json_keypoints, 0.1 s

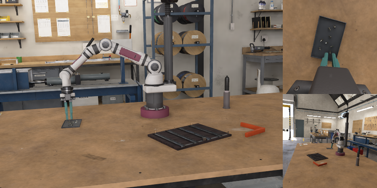R 5 -498 26, 17 1 -99, 9 -100 0, 12. Camera 1698 -378 447, -97 17 -18, 18 98 -3
{"arm": {"points": [-14.4, -499.2, 144.5, 4.0, -481.6, 26.1, 6.8, -513.7, 26.2]}}

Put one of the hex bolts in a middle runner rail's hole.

{"arm": {"points": [-14.5, -499.0, 140.8, 4.1, -481.5, 22.4, 6.7, -513.7, 22.5]}}
